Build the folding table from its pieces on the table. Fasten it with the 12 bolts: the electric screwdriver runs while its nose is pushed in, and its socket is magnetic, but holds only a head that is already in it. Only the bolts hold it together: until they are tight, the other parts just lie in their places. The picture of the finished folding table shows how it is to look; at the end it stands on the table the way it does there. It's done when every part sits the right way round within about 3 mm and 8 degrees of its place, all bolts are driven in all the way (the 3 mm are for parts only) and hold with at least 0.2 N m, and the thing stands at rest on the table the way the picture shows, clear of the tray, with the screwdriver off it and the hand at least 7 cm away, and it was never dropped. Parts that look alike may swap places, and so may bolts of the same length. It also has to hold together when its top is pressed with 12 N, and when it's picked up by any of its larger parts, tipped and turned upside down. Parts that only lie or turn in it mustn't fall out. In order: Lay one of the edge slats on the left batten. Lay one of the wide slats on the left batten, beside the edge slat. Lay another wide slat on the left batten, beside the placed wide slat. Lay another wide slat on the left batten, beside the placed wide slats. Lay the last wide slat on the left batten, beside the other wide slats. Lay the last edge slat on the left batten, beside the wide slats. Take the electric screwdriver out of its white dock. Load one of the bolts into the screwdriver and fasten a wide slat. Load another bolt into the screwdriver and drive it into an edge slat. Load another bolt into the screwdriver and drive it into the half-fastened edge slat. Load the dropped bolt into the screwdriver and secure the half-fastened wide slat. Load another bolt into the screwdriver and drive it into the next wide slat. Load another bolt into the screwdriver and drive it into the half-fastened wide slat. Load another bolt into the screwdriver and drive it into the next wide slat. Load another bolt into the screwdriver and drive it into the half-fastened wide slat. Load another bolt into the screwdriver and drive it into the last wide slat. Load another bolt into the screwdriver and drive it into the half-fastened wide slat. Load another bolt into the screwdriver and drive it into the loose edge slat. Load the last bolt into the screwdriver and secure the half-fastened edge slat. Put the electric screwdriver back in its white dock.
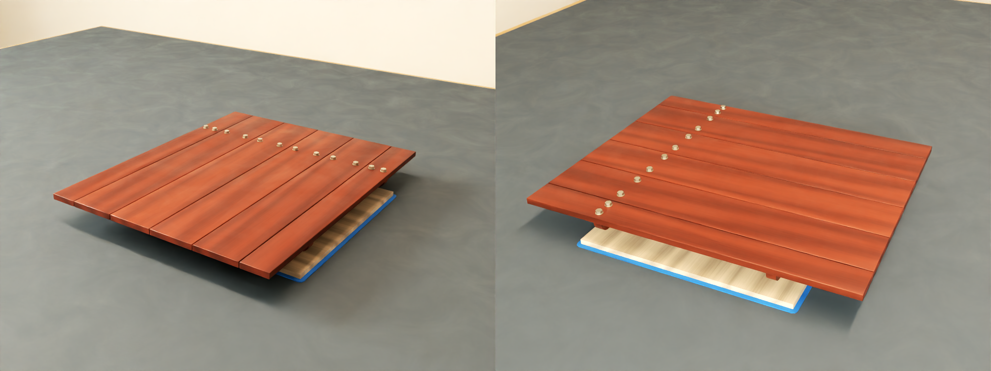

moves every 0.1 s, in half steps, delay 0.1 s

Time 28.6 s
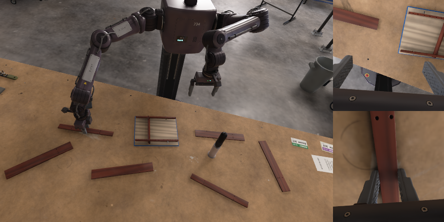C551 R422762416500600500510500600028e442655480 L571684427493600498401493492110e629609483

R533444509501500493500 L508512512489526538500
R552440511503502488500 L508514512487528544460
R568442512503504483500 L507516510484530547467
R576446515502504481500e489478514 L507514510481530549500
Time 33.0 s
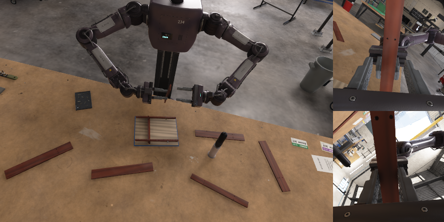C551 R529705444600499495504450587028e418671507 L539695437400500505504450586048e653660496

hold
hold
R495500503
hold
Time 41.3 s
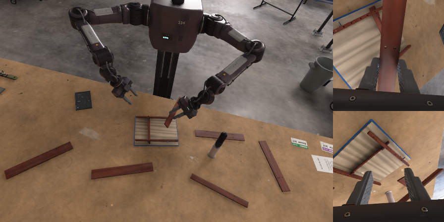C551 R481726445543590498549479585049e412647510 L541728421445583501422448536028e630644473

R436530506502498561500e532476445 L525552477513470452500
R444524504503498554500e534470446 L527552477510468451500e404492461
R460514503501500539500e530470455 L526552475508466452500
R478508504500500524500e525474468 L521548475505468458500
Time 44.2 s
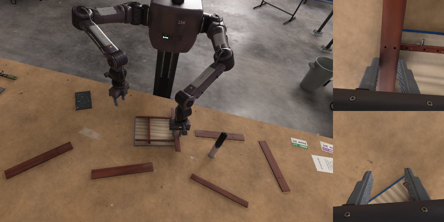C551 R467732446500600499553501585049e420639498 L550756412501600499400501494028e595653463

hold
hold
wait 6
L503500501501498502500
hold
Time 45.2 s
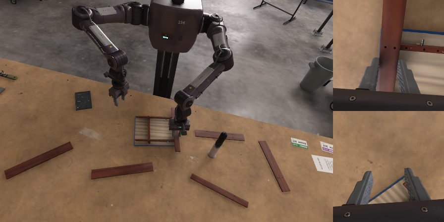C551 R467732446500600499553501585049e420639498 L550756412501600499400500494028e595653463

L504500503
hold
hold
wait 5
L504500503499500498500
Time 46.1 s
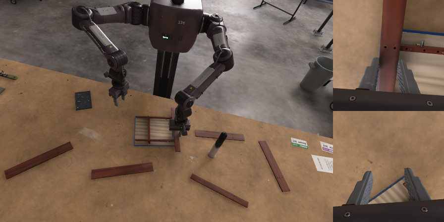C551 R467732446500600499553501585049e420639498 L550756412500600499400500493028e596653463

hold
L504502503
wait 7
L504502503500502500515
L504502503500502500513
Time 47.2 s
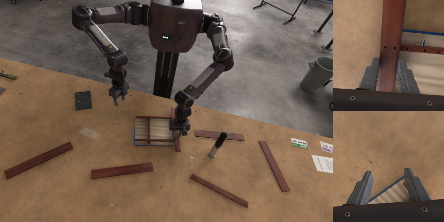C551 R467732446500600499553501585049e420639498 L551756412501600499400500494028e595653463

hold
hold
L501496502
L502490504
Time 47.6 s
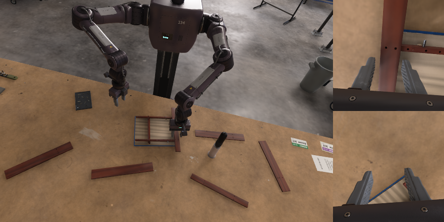C551 R467732446500600499553501585049e420639498 L551756412501600499400501494041e595653463

L500484504498502501500
L503474507498512501500
L505468511500528500500e504470498
L506466517500550500500
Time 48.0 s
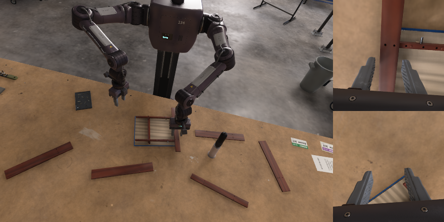C551 R467732446500600499553501585049e420639498 L551752413500600498400500501041e598649463

L507468525500570500500
L510472531502588499500
L510474531502598499500e507454506
L511476532502598499500
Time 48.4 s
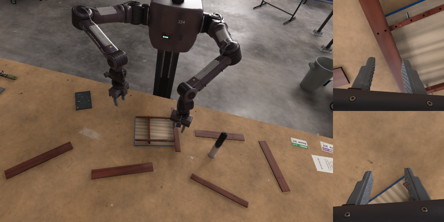C551 R467732446500600499553501585049e420639498 L552746418500600499418501557041e602639463

L509478533500594500500e513474505
L507482530500586500500
L509486524500574500500e511488504
L508488516500554500500e510500502
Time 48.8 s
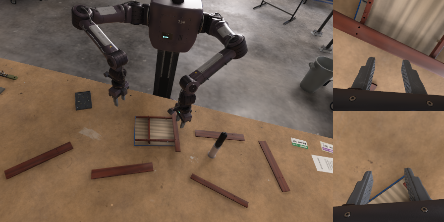C551 R467732446500600499553501585049e420639498 L554741424500600499473501596041e606633465

L503492512500534500500
L502496508
hold
L503498501500500500500
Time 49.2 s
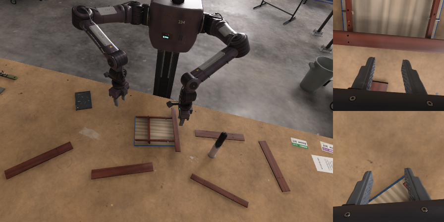C551 R467732446500600499553501585049e420639498 L554740426500600499495501600041e607632465

hold
hold
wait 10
L500502504
L498508510500500500468
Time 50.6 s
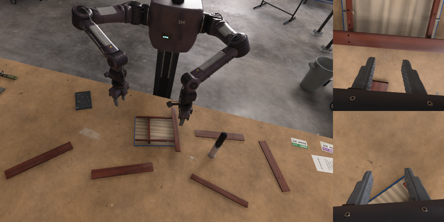C551 R467732446500600499553501585049e420639498 L554740426500600499495501600041e607633465

L496518520
L491528533
L487536539
L485538538
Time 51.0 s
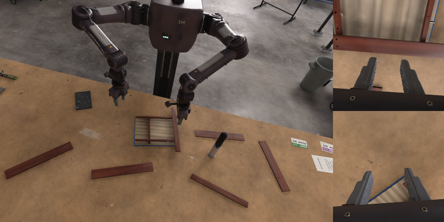C551 R467732446500600499553501585049e420639498 L552748433500600499495501600015e606636465

L487536533
L490530525
L495522518
L500514509
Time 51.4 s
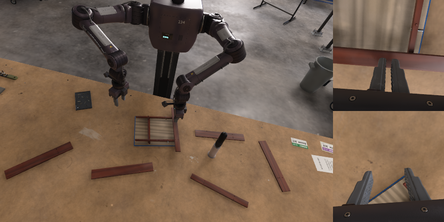C551 R467732446500600499553501585049e420639498 L549754437500600499495501600008e605641464

L502510504
L501506502
L501504502
hold
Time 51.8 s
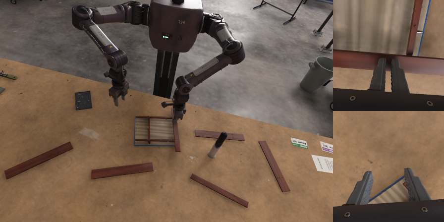C551 R467732446500600499553501585049e420639498 L549755438500600499495501600008e604642464

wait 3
L502504504
hold
L500504504
hold
L501506506
L501502506
L500498504501500502533
L504488498
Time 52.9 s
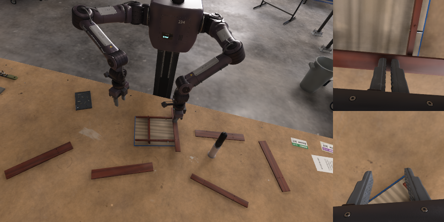C551 R467732446500600499553501585049e420639498 L549755438500600499495501600008e605642464

L508474489
L514462478
L518456467e499472503
L518454463
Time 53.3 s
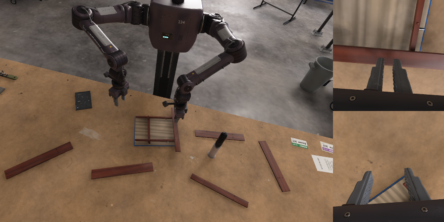C551 R467732446500600499553501585049e420638498 L551749434499600500495500600028e607637464

L515460466
L514470474
L511478481
L507488490
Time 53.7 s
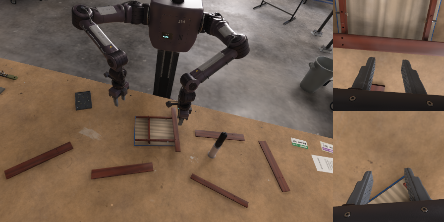C551 R467732446500600499553501585049e420638498 L554741427499600500495500600040e607633465

hold
L501498502
hold
hold
hold
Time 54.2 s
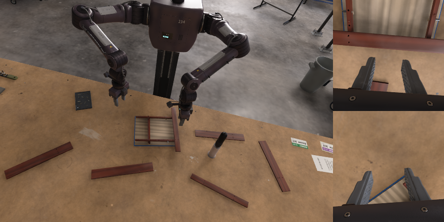C551 R467732446500600499553501585049e420638498 L554740426499600500495500600040e607633465

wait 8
L502500504
L499504507
L496512515500500500468
L493522528
L490532536
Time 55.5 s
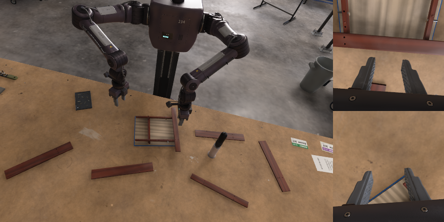C551 R467732446500600499553501585049e420638498 L553744430500600500495500600039e607635465

L487536539
L487536537
L489532527
L491526519
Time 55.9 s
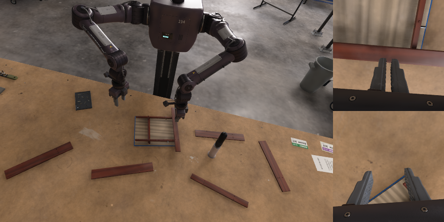C551 R467732446500600499553501585049e420638498 L550752436500600500495500600007e606640464

L497520512
L503514505
L503508501
L500504500e488500499
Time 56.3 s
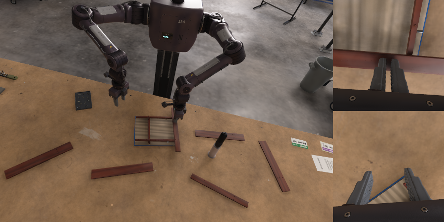C551 R467732446500600499553501585049e420638498 L549755437500600500495500600007e605642464

L501502502
hold
L499504503
L500504504
hold
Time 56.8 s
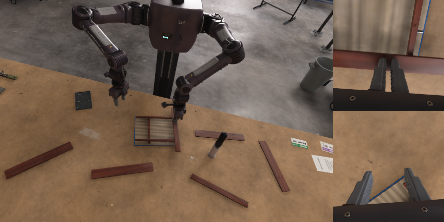C551 R467732446500600499553501585049e420639498 L549755437500600500495500600007e604641464

hold
L501504506
hold
L501506506
L501504506
L501500506
L502494504500500500534
L506480495
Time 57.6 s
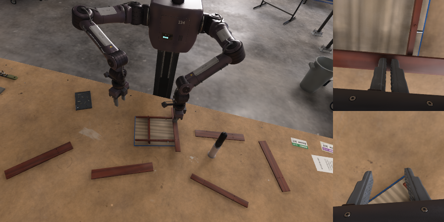C551 R467732446500600499553501585049e420639498 L549755438500600499495500600007e605641464

L509466482
L513458472
L517456466
L517456466
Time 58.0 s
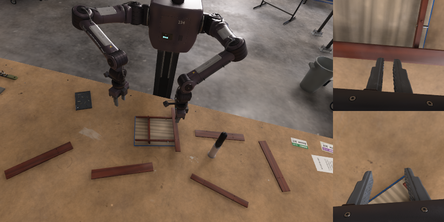C551 R467732446500600499553501585049e420639498 L552745431500600499495501600036e606636465

L515462471
L512474479
L507484488
L505492496
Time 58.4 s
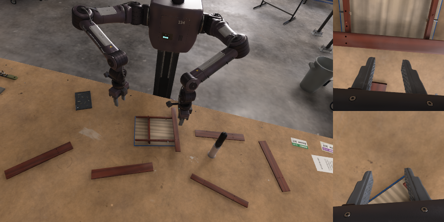C551 R467732446500600499553501585049e420639498 L554740426500600499495501600041e607634465

hold
hold
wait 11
L500502504
L498508510500500500468
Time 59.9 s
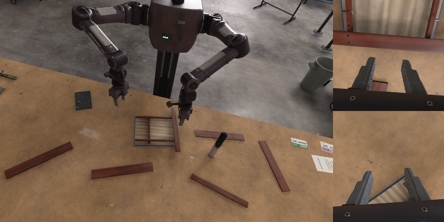C551 R467732446500600499553501585049e420639498 L554740426500600499495501600041e607634465

L494518520
L488530532e491514495
L487538537
L487540537
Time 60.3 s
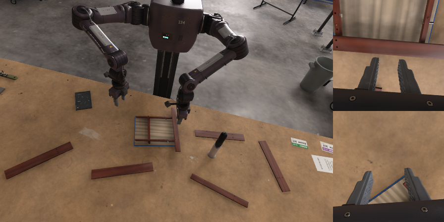C551 R467732446500600499553501585049e420639498 L551748433500600499495501600008e606636464

L488536532
L490528525
L495522518
L500514509
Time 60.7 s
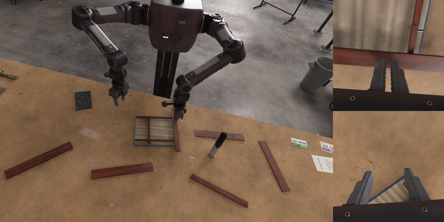C551 R467732446500600499553501585049e420639498 L549754437500600499495501600007e605641464

L502508504
L503506501
hold
L503504501
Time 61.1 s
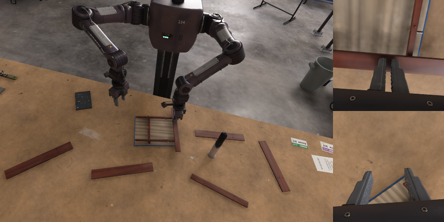C551 R467732446500600499553501585049e420639498 L549755438500600500495500600007e604642464

hold
L501504502
hold
L502504504
hold
L503504505
hold
L501504506
L501502506
L503498505501500502534
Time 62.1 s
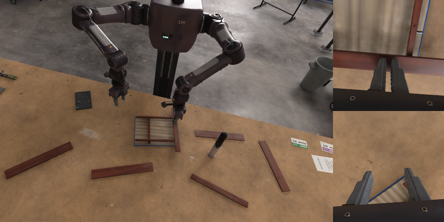C551 R467732446500600499553501585049e420639498 L549755438500600499495501600007e605642464

L504488500
L507474488e498482501
L512462474
L517456466
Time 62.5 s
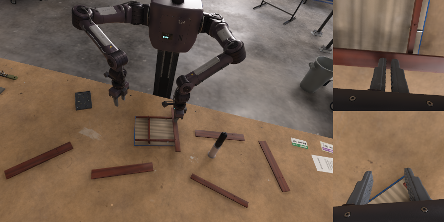C551 R467732446500600499553501585049e420638498 L550750435499600500495500600014e606638464

L517456461
L516460464
L514468474
L511478486
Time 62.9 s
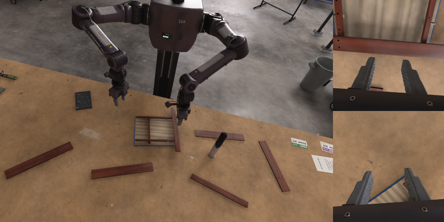C551 R467732446500600499553501585049e420638498 L554742427499600500495500600041e607634465

L506488493
hold
hold
hold
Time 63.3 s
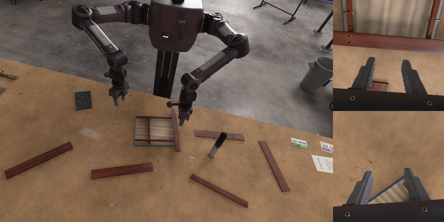C551 R467732446500600499553501585049e420638498 L554740426499600500495500600041e607633465

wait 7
L503498501
hold
hold
hold
L501502506
L499508512500500500468
L493518523
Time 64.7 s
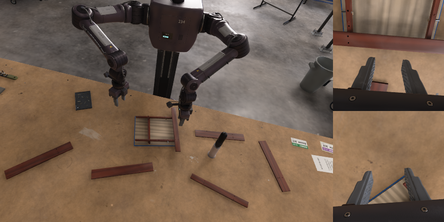C551 R467732446500600499553501585049e420638498 L554741427500600500495500600041e607634465

L489530534
L489538538
L487540539
L488534532e485518496
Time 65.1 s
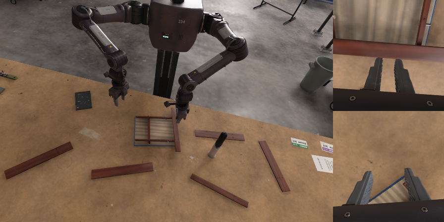C551 R467732446500600499553501585049e420638498 L550750435500600500495500600008e606639464

L490528527
L494518516
L499512507
L502510504
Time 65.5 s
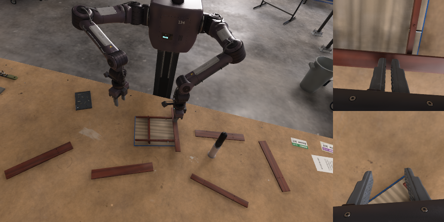C551 R467732446500600499553501585049e420639498 L549754437500600500495500600008e605641464

L504508503
L503504501
hold
hold
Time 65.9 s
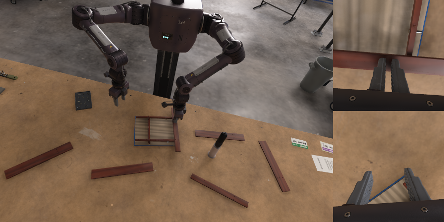C551 R467732446500600499553501585049e420639498 L549755438499600500495500600008e605642464

hold
L502502504
hold
L503504505
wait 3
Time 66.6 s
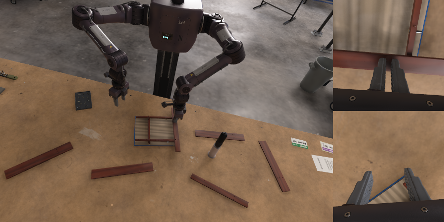C551 R467732446500600499553501585049e420639498 L549755438500600500495500600008e605642464

L503498501
L503494501500500500533
L506482495
L512470488
L515462475
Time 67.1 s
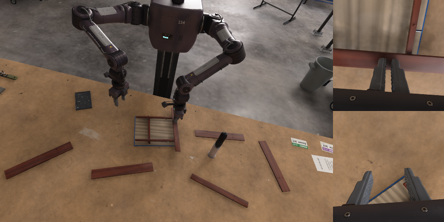C551 R467732446500600499553501585049e420639498 L550753437500600500495500600010e606640464

L516456464
L516456464
L515460466
L512470474
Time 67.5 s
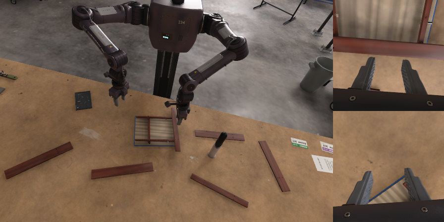C551 R467732446500600499553501585049e420639498 L553744429500600500495500600041e607635465

L508480483e491486500
L504490494
hold
hold
